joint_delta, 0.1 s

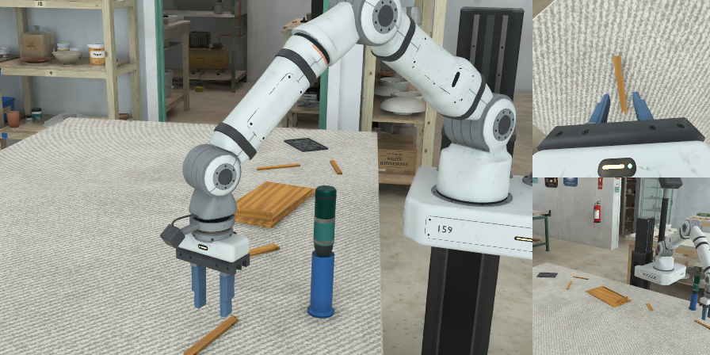R joints 36 52 81 0 47 -22, 575 -374 821, 0 0 -100, -25 -97 0, 40. Torso joints 480. Base. Camera 1469 6 1335, -91 -30 -30, -32 95 1

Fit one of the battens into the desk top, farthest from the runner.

R492513476501511488500 B500500500
